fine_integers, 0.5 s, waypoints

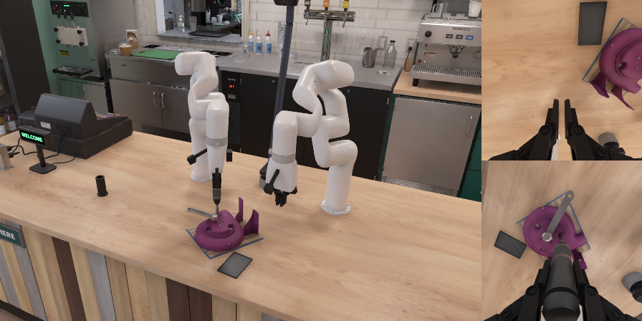R 422 -52 229, 2 -2 -100, -88 -47 -1, 32. L 451 211 234, 0 0 -100, -13 -99 0, 8. Camera 1584 590 962, -81 -38 -44, -43 90 0
42229,-5241,22884,26894,-16124,369,3213,45110,21102,23373,31317,-1969,9,800

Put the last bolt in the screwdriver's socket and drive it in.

42263,-5301,22078,26910,-16132,383,50,45106,21100,23376,31318,-1968,9,900
